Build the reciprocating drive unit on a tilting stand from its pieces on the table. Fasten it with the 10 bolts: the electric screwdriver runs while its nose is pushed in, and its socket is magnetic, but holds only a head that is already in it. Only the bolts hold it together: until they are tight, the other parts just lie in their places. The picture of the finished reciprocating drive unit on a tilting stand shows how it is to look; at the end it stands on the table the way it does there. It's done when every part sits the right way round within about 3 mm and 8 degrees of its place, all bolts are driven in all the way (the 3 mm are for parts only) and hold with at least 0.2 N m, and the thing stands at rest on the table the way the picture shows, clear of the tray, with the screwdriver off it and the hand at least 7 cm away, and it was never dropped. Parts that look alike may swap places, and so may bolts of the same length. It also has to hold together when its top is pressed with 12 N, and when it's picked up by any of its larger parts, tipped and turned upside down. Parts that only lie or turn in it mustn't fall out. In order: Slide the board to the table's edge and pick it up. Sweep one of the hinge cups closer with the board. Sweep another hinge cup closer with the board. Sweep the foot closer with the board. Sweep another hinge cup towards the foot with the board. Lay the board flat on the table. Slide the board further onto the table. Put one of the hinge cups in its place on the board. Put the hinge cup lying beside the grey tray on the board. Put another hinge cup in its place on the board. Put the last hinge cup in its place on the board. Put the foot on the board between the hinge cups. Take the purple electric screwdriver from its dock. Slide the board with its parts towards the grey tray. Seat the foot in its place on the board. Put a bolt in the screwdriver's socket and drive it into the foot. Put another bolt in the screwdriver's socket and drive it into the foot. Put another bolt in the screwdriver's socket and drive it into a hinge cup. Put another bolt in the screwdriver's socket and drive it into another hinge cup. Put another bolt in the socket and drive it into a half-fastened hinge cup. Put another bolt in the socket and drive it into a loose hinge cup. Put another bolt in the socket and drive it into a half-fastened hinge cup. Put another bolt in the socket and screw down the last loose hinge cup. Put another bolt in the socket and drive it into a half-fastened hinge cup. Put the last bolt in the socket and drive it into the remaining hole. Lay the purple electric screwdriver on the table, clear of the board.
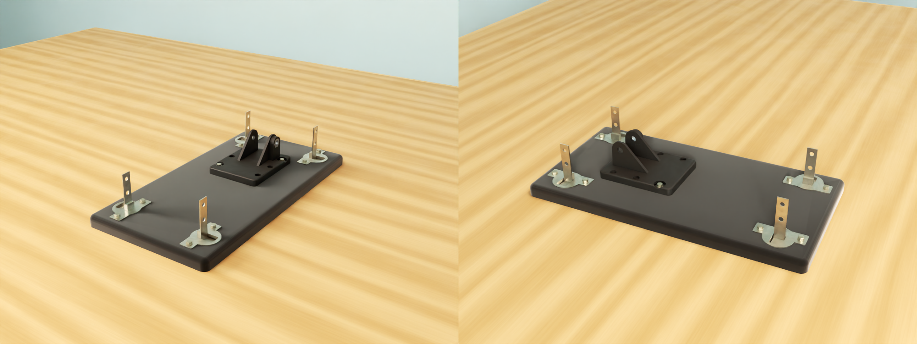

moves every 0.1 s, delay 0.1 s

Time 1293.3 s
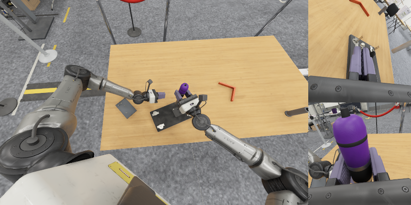C569 R530621315457499590590500543036e609607218 L517665327597519513520454414002e405611326 E534568

L514512471527526501500
L514511476522521501500
L515509481516515501500
L516504486510509501500
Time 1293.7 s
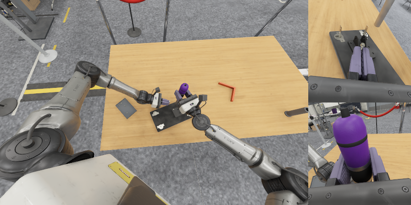C569 R530621315457499590590500543036e608607218 L525670314596521482483493402002e420609330 E534568

L517499492505504501500
L514496496
L509497498
L505498498
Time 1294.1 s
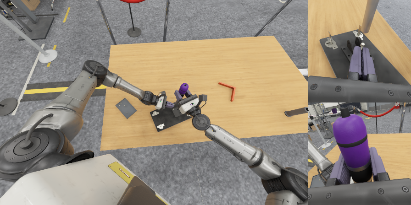C569 R530621315457499590590500543036e609607218 L531670311595524478477500403002e425609331 E534568

hold
hold
L500500501
hold
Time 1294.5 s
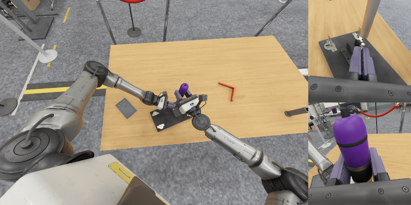C569 R530621315457499590590500543036e609607218 L532670310595524478477500403002e425610331 E534568

hold
L500500500
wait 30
R500500500
R500502500
R501504500
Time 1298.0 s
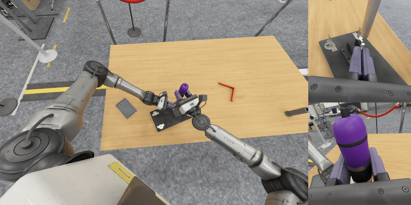C569 R530621315457499590590500543036e609607218 L532670310595524478477500403002e425610331 E534568

R501505499
R501505499
R500505499
R500504500
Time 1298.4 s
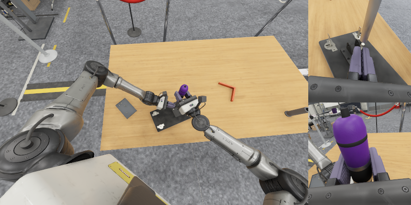C569 R531624315456499590590500544036e608610216 L532670310595524478477500403002e425610331 E534568

R500503500
R500502500
R500502500
hold
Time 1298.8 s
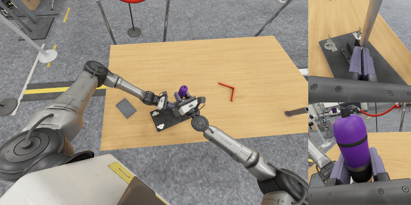C569 R531625315456499590590500544036e608611216 L532670310595524478477500403002e425610331 E534568

R501501501
R501502501
R501502500
R500499500 L500499500500500500500
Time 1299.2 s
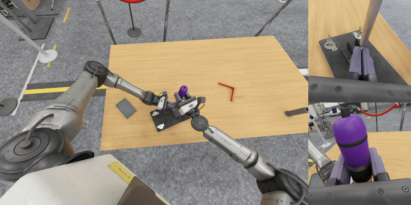C569 R531626315456499590590500544036e607612216 L532670310595524478477500403002e425610330 E534568

hold
hold
hold
hold
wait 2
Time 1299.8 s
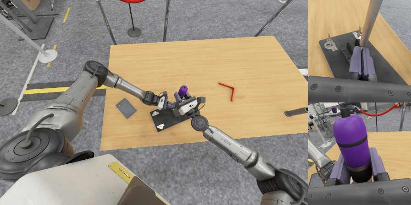C569 R531626315457499590590500543036e607611216 L532670310594524478477500403002e425610331 E534568

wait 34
R502500501500505500500
R503500501500513500500
R503500502500518499500
R503501501500519499500
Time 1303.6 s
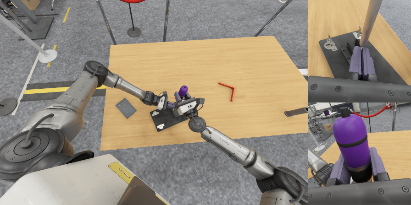C569 R532626315472499596596500528036e606611219 L532670310594524478477500403002e425610331 E534568

R503501500501519499500
R503500499501519499500
R505500501500519500500
R504500501500519500500
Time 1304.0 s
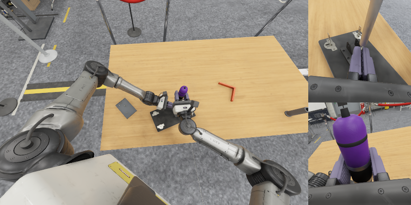C569 R533626315500499600600500500036e600617223 L532670310594524478477500403002e425610331 E534568

R503500500500520499500
R503501500500520499500
R504501500500519500500
R505500500500519500500
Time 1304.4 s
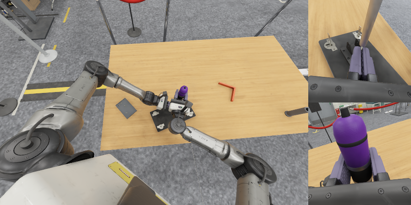C569 R535626315529499596596500471036e591624228 L532670310594524478477500403001e425610331 E534568

R505499499500519500500
R503499499500519499500
R502500498500519499500
R502500498500519499500
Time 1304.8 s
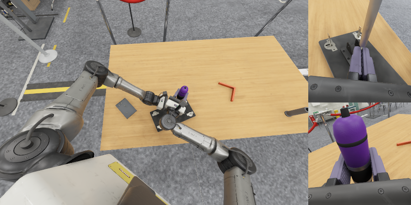C569 R536626315555499584584500445036e581630233 L532670310594524478477500403002e425610331 E534568

hold
R501500500500498500500
R501500501500490500500
R499500500500490499500
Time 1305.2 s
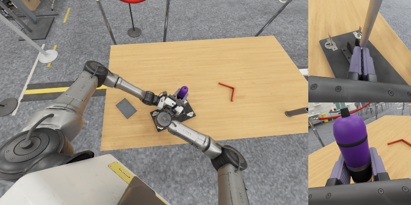C569 R537627315558500582582501442036e580631233 L532670310594524478477500403002e425610330 E534568

R498500501500493499500
hold
hold
R501500500
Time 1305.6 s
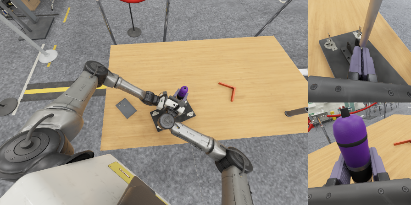C569 R536627315553499585585500447036e582630232 L532670310594524478477500403002e425610330 E534568

hold
hold
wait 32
L500499501500500499514
L500499501500500499509
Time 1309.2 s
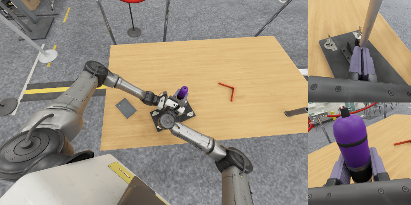C569 R536627315552499585585501448036e582630232 L532670310594524478477500403002e425610331 E534568

hold
hold
hold
hold
L500501500
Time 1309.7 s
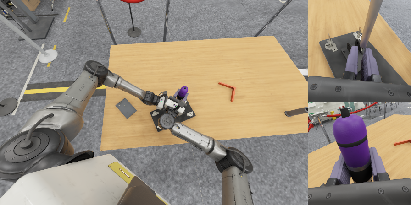C569 R536627315552499585585500448036e582630232 L532670310595524478477500403011e425610331 E534568

hold
hold
hold
hold
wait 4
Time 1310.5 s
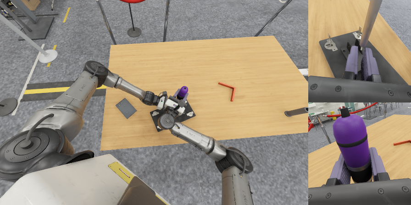C569 R536627315552499585585500448036e582630232 L532670310595524478477500403011e425610330 E534568

hold
hold
hold
hold
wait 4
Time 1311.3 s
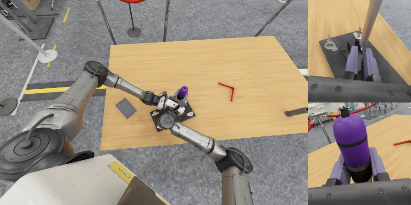C569 R536627315552499585585500448036e582630232 L532670310595524478477500403011e425610330 E534568

hold
hold
hold
hold
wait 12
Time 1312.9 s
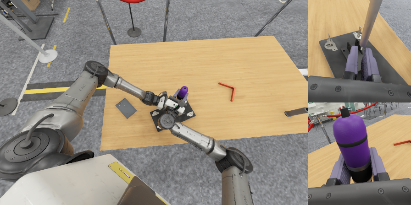C569 R536627315552499585585500448036e582630232 L532670310595524478477500403011e425610330 E534568

hold
hold
R500499500 L499500500
R500497500 L498500501
R501496501 L495501502
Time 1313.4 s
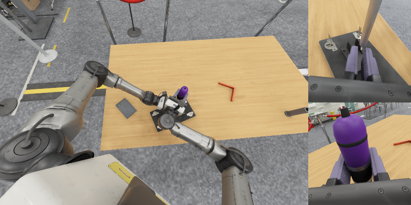C569 R536626315552499585585500448036e582630232 L532670310595524478477500403011e425610330 E534568

R504495503500499500500 L490501503
R508497507500497499500 L488502505500501501500
R517500513500495499500 L490503508501503503500
R527505517501493500500 L501502513502505505500
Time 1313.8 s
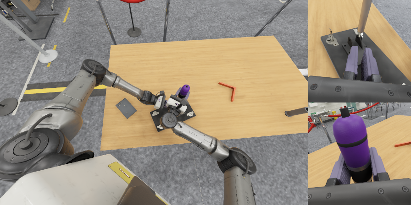C569 R540626318549499587587499451036e585628231 L527671312594526476475500403011e423606332 E534568

R534510520501492500500 L518502518503508507500
R535513522500491499500 L531503520504511509500
R535513522500490499500 L536505520504512511500
R531515519500491499500 L533508518504510510500
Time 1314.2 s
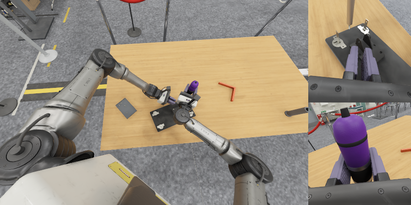C569 R554631327537497593593499463036e594623226 L538673321585538465462500408011e445594336 E534568

R523518514500493499500 L525513513503507508500
R515520510499496500500e504497498 L514519507502505505500
R507521506 L505522503
R503521503500499500500 L501521501500500501500
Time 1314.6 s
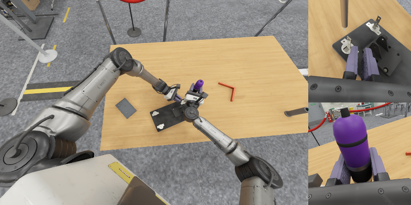C569 R561638332531498595595499469036e596621224 L545679324579546459454500411011e460593333 E534568

R500521500 L499517500
R499517499 L500512499
R499511499 L501508499
R500506500 L501505500e497507498
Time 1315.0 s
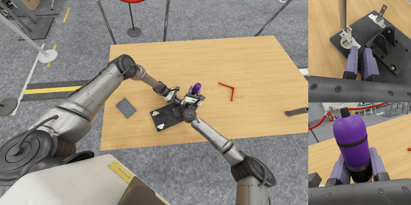C569 R561646332530498595595499470036e594625223 L545685324579546459454499411011e463599330 E534568

hold
L499505499
R500500499
hold
hold
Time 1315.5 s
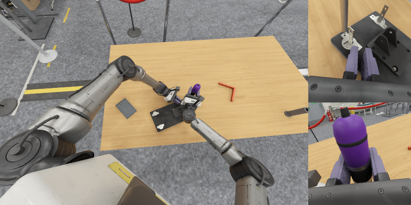C569 R561647332530498595595499470036e593626223 L546685325579545459454500411011e462600330 E534568

hold
hold
hold
hold
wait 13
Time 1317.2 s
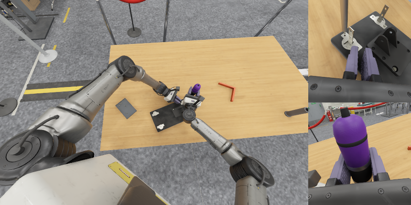C569 R562647332530498595595499470036e593625223 L546685325579545459455500411011e462600330 E534568

hold
hold
hold
hold
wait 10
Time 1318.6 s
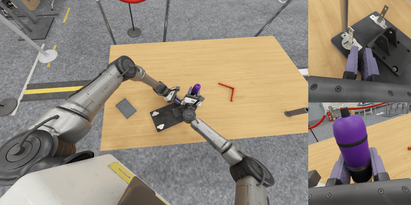C569 R562647332530498595595499470036e593625223 L546685325579545459455500411011e462600330 E534568

hold
hold
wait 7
R499501500
R499502500
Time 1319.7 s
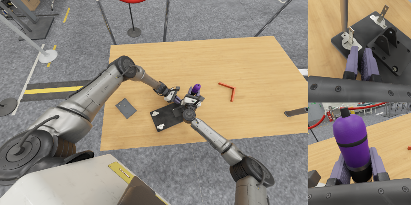C569 R562647332530498595595499470036e593625223 L546685325579545459455500411011e462600330 E534568

R499503500
R500503500
R500503499
R500502499
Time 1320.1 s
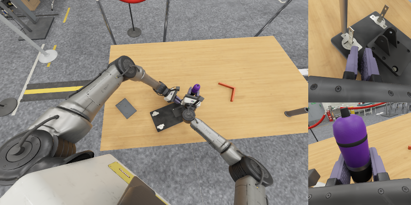C569 R561649332530498595595499470036e593626223 L546685325579545459455500411011e462600330 E534568

R500500499 L500500499500500500500
hold
hold
hold
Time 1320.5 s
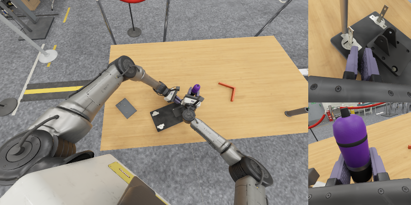C569 R561649332530498595595499470036e593626223 L546685324579545459455500411011e462600330 E534568

hold
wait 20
R500499501
hold
hold
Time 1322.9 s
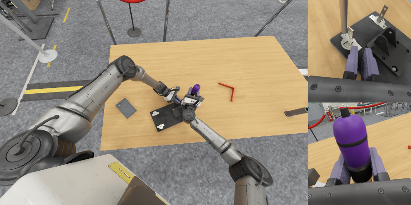C569 R561649332530498595595499470036e593626223 L546685324579545459455500411011e462600330 E534568

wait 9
R501499499
hold
hold
hold
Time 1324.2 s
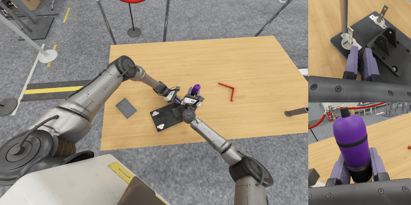C569 R562649332530498595595499470036e593626223 L546685324579545459455500411011e462600330 E534568

hold
hold
hold
hold
R500500500
R500501500
hold
R500499500
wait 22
R500500501
hold
R500499501
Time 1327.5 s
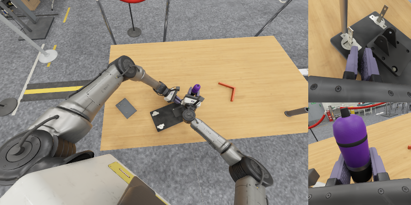C569 R562649332530498595595499470036e593626223 L546685324579545459455500411011e462600330 E534568

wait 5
R500500500
R500501500
R500502500
R500502501
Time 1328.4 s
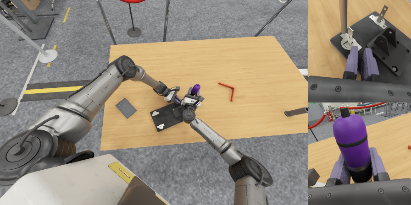C569 R561649332530498595595499470036e593626223 L546685324579545459455500411011e462600330 E534568

R499502501
hold
R500500500
hold
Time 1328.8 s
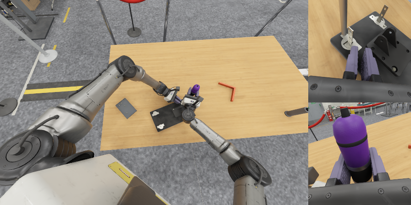C569 R561650332530498595595498470036e592627223 L546685324579545459455500411011e462600330 E534568

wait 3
R500501500
R500504500
R500505501
R500506500
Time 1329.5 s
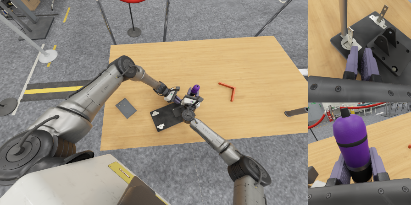C569 R561650332530498595595499470036e592627223 L546685324579545459455500411011e462600330 E534568

hold
hold
hold
R500504500
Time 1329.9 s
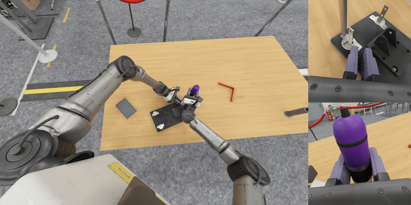C569 R561651332530498595595498470036e592627223 L546685324579545459454500411011e462600330 E534568

hold
R500504499
hold
hold
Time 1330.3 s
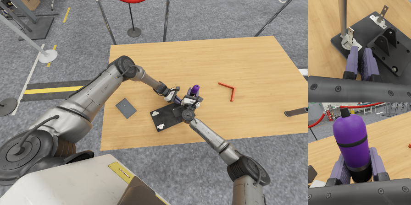C569 R561651332530498595595499470036e592627223 L546685324579545459455500411011e462600330 E534568

hold
R499505499
hold
hold
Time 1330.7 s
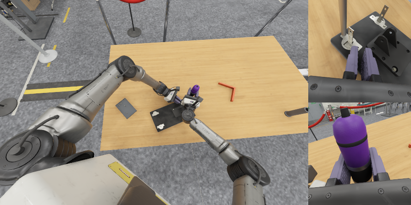C569 R561651332530498595595499470036e592627223 L546685324579545459455500411011e462600330 E534568

R500504499
hold
hold
hold
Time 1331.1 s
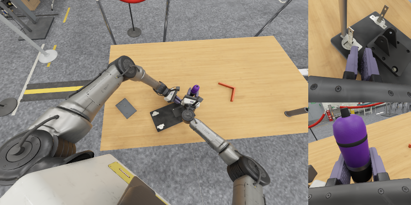C569 R561651332530498595595499470036e592627223 L546685325579545459455500411011e462600330 E534568

hold
R499505499
hold
hold
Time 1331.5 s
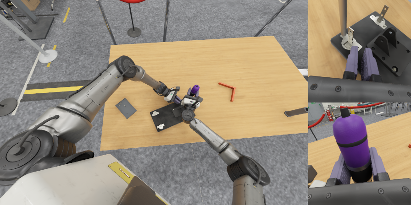C569 R561651332530498595595499470036e592627223 L546685324579545459455500411011e462600330 E534568

hold
R500504499
hold
hold
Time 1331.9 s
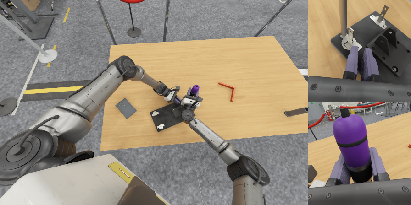C569 R561651332530498595595498470036e592627223 L546685325579545459455500411011e462600330 E534568

hold
R500505499
hold
hold
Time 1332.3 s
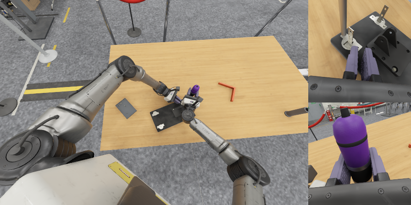C569 R561651332530498595595499470036e592627223 L546685324579545459455500411011e462600330 E534568

hold
hold
R499504499
hold
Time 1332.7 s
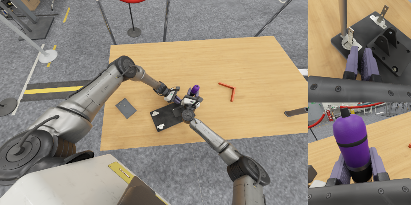C569 R561651332530498595595499470036e592627223 L546685324579545459455500411011e462600330 E534568

hold
hold
R500505499
hold
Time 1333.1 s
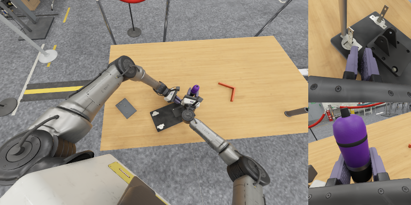C569 R561651332530498595595498470036e592627223 L546685324579545459455500411011e462600330 E534568

hold
hold
hold
hold
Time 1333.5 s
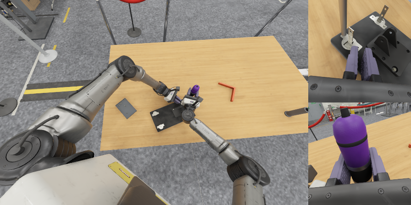C569 R561651332530498595595499470036e592627223 L546685324579545459455500411011e462600330 E534568

Re451566458
hold
hold
hold
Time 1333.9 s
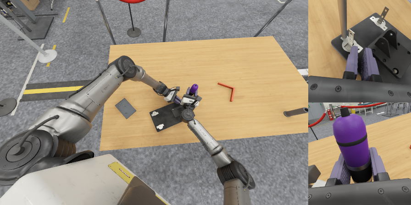C569 R563647328532497595595498468036e579639208 L547681320579545458453500412011e463596327 E534568

hold
hold
R499503499
hold
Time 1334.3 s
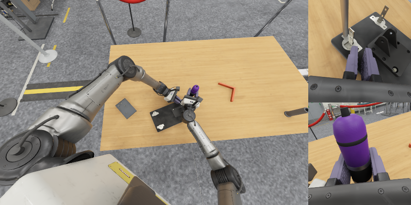C569 R561652332530498595595499470036e580644213 L546685325579545459454500411011e462600330 E534568

hold
hold
hold
hold
